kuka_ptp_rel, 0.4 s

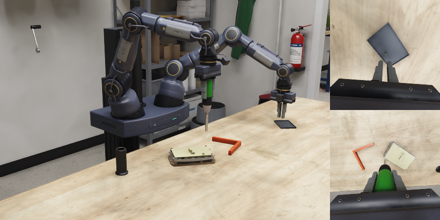R joints -23 34 -7 73 -16 79 20, 525 -121 254, 1 0 -100, 1 -100 0, 36. L joints 22 48 2 64 -23 63 -96, 568 416 58, -1 -1 -100, 100 8 -1, 10. Torso joints 454. Base. Camera 1480 -1347 644, -67 69 -28, 72 70 0

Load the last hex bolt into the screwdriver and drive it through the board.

R: GRIP(29.2)
L: PTP_REL {A1 1.68, A2 1.66, A3 0.02, A4 -1.41, A5 0.03, A6 -0.77, A7 -1.57}
